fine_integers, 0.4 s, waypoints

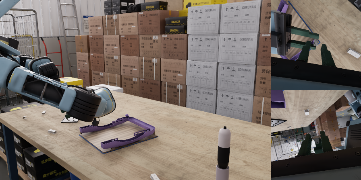R 414 -100 124, -38 82 -42, -91 -42 0, 25. L 405 -80 152, 17 -39 -91, -38 82 -42, 29. Base. Camera -189 -1209 514, 67 71 -22, 72 -69 -2
41405,-9990,12359,-18953,12121,12116,2528,40526,-8022,15152,-6462,29184,-6491,2906,0,0,0

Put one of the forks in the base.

41398,-9996,12367,-18947,12111,12116,2334,40698,-8396,14429,-6459,29182,-6510,2606,-1,1,0
